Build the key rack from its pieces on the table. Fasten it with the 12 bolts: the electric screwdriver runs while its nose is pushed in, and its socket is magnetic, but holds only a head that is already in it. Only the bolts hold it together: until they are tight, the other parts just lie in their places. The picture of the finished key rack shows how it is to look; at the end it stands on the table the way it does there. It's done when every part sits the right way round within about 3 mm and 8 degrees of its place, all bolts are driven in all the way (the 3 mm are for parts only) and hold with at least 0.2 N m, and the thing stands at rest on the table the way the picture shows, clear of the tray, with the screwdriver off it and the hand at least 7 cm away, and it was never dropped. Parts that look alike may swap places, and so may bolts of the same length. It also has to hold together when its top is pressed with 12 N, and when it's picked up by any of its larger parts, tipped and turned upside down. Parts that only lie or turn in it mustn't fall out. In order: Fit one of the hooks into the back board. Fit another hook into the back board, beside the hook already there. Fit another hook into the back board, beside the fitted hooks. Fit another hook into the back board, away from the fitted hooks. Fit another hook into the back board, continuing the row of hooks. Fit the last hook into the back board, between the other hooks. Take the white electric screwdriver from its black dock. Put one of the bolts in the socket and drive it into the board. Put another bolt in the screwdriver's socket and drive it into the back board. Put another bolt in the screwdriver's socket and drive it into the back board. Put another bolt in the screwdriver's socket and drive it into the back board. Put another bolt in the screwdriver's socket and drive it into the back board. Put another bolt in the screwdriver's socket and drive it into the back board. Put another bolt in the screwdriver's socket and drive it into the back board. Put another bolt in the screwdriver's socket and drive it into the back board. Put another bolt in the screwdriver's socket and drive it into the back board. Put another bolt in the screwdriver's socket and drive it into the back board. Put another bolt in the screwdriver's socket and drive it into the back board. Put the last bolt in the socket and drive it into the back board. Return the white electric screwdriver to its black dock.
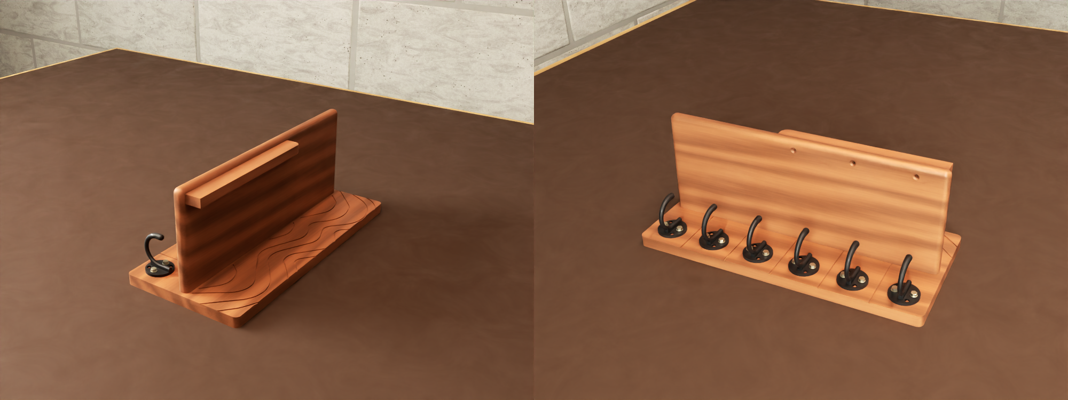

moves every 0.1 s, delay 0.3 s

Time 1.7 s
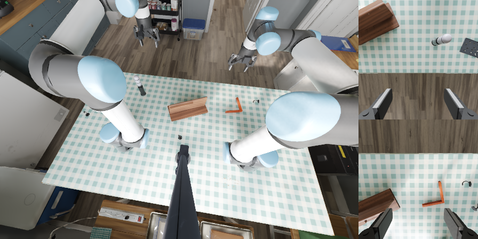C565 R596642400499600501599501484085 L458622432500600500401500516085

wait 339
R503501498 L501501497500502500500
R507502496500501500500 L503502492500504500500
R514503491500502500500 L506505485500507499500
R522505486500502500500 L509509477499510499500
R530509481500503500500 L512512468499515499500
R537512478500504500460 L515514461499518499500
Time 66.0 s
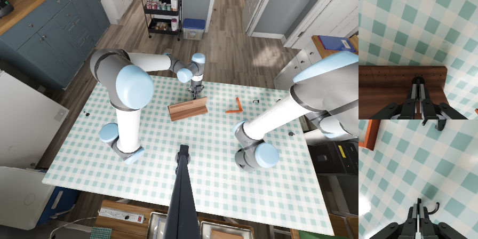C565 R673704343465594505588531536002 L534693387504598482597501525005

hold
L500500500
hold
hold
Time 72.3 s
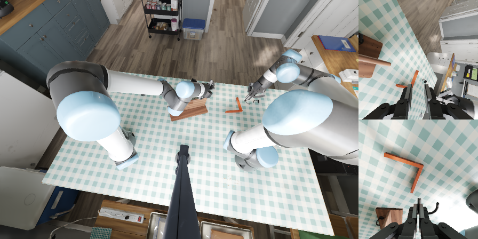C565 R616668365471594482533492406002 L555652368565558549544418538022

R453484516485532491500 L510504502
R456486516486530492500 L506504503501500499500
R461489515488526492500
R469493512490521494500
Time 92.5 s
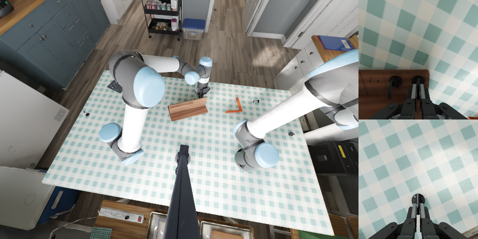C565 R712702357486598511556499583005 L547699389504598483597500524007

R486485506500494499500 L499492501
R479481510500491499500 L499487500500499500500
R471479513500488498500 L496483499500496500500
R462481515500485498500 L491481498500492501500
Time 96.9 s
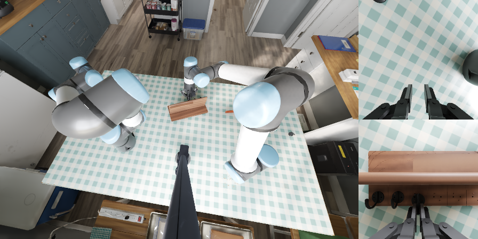C565 R522695383503598483403499475005 L379681369509599485542483411021

L456506495496465506500
L457506494496465506500
L458506495497465506500
L458505495497465506500
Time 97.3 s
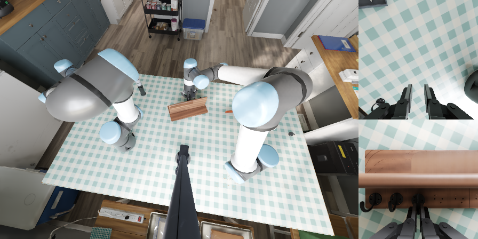C565 R522697383503599483403499475005 L360683367509599486583484446021

L458506495497465506500
L457507495497465506500
L459509496497468505500
L465511496497472505500
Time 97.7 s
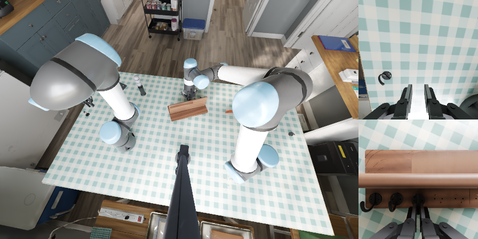C565 R522697383503599483403499475005 L342685364510598485599490498021

L473512497497478504500
L480510498498484503500
L487508499499490502500
L494506499
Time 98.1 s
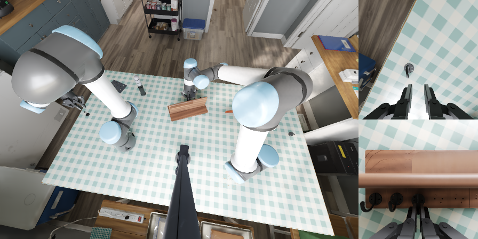C565 R522697383503599483403499475005 L326690362510598485590497543021

L499504500500499501500
hold
L500500500
hold
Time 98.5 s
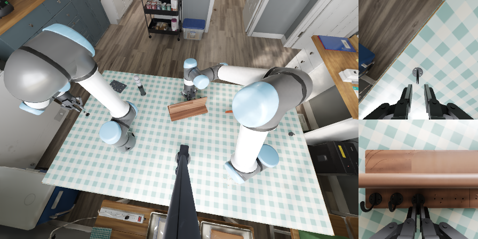C565 R522697383504599483403499475005 L321693362510598485584499554021

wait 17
L500502500
R501502500 L500505500500501500500
R501503500 L500509500
R500504500 L500513500500501500500
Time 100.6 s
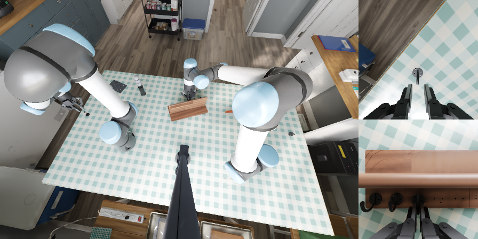C565 R522697383504599483403499475005 L321693362509598485584500554021

R500505500 L500515500
R500505500 L500515500
R500504500 L500511500
R500503500 L499507500
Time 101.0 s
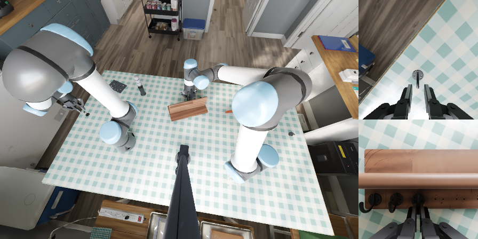C565 R523698383503599483403499475005 L321697362509598485585500553021

R500502500 L499503500
hold
hold
L500500500500501500478
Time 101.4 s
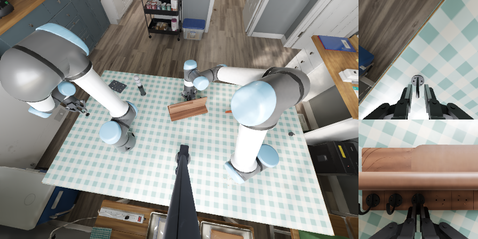C565 R522699383504599483403499475005 L321702362509598485585500553022

hold
hold
hold
hold
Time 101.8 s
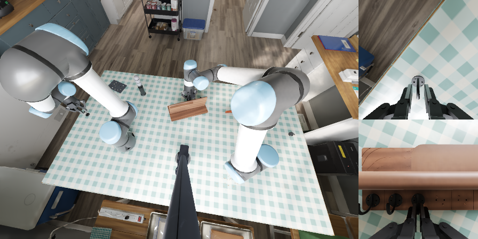C565 R522699383504598483403499475005 L321702362509598485585500552010

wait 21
R500502500500500500514
L500497500
R500501500 L501494500
R501497500 L503491500501504500500
R501493500 L508489501501509499500
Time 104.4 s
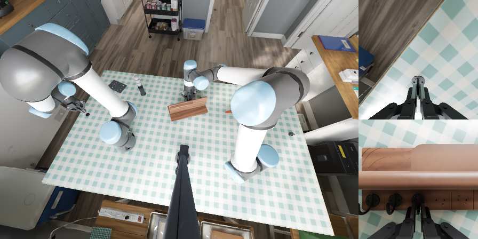C565 R522700383504598483403499475020 L321702362509598485585500552005

R501489500 L513487502501515497500
R502484500500502500500 L519486502502522496500
R506478500500506499500 L525488502503528496500
R511474501501511497500 L529491502503532495500
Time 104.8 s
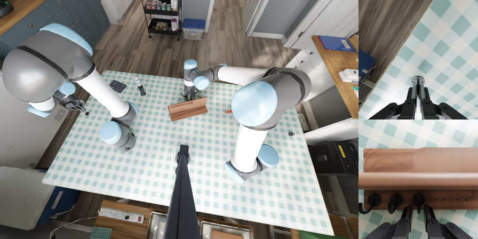C565 R523698383503599483403499475020 L323698362509599485590499544005

R519473501501517495500 L531494503502535494500
R528473502501522494500 L532494503503536494500
R537477502501528493500 L532494503503536495500
R544481502502532492500 L532495503503536495500
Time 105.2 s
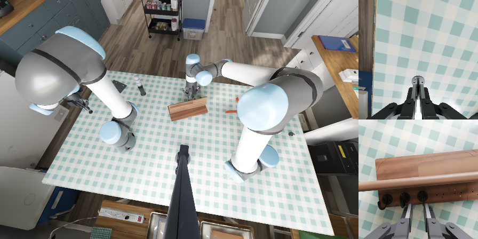C565 R527688383504599484401502488020 L334693363508599485600491500005

R548485502502534491500 L532496502502536494500
R550487502502535491503 L532496502503536494500
R551489502503535491500 L532495503503537494500
R552491503503534490500 L532496503503537494500
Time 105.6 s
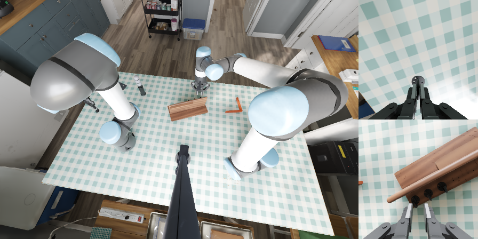C565 R543679384507598484405512530020 L349691364508599485584486448005

R552494503503534490495 L531496503503536494500
R551496502503534491500 L531497504502536494500
R551497502504534490500 L531497505502536494500
R552499503505534490500 L532497505503536494500
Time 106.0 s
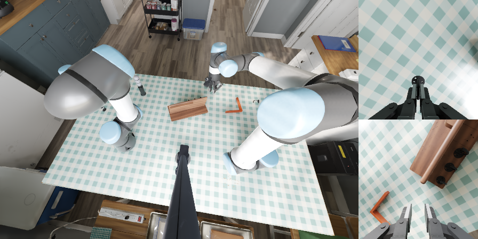C565 R566674385511598482436520574023 L363689365507599485542483411005

R552501503505533490500 L532497504503536494500
R551502501505533490500 L533497503502536494500
R552503502506534489500 L533497503503536494500
R552504503506534490500 L532497504503536493500
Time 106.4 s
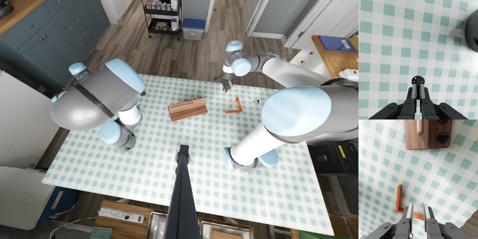C565 R588673386514597482484520597018 L377688367507599485488486402005

R553505504506534490500 L532497504502536493500
R553506504507533489500 L532497503502536494500
R552508502507533489500 L532498503503536494500
R551509501507533490500 L532498503503536494500
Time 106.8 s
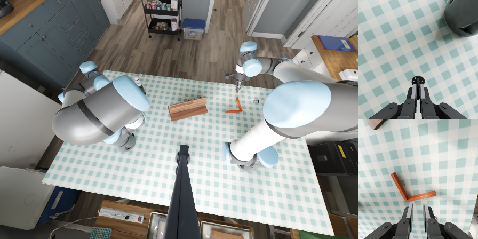C565 R610675386518596481536512593018 L391687368507599484437492422005

R552511501508533490500 L532499503502536494500
R552514501508533489500 L532499503502536494500
R549518501508533489500 L531500502502536493500
R544521502509531490500 L531500502503536493500
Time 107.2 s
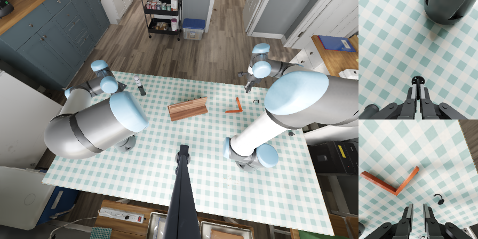C565 R633678387522595480577495563018 L405686369506599484406501467005

R538524502508527491500 L532500503503536494500
R530524502507522492500 L531499504503536494500
R521522501505516494500 L531500504502536494500
R515518500503511496500 L532501504502536493500
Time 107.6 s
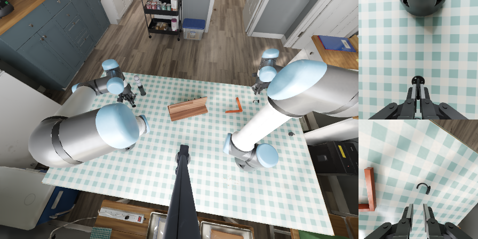C565 R654686387526594479596478518018 L419686370506599484403510522005

R508512499502506497500 L532501503502535493500
R504507499 L533501503502536494500
R501503500 L533502503502536494500
L532502503502536493500
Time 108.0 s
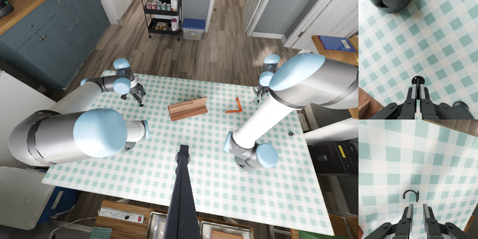C565 R663694387528594479595470495018 L433686371506598484430516569005

L532502504502536493500
L532503505502536493500
L531503504502536493500
L530502504502536493500
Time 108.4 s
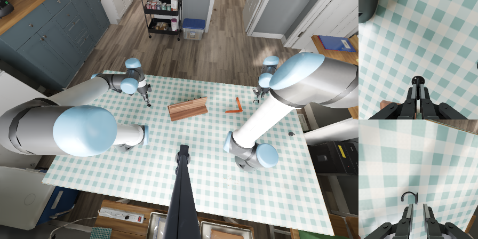C565 R663696387529593479595469494018 L447686372505598483478518596005

L531502504502536493500
L532503504502535493500
L532503504502535493500
L531503503502535494500
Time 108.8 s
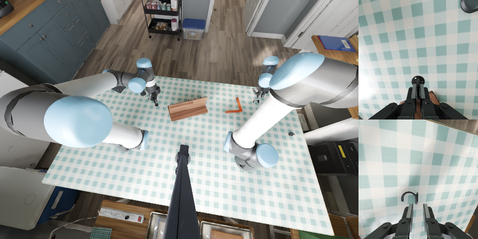C565 R663696387529593479595469494018 L461687373505598483534514593005

L530504503502535494500
L529507503502533494500
L525510502501527494500
L519512501501520495500
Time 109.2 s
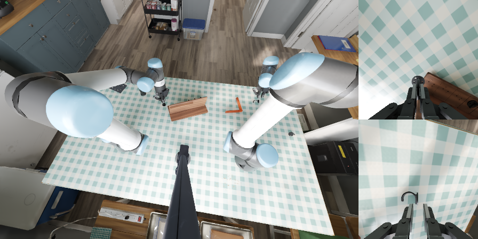C565 R663696387529593479595469494018 L475689374504598483578508562005

L512512500501513497500
L507511499501507498500
L503509499
L500506499
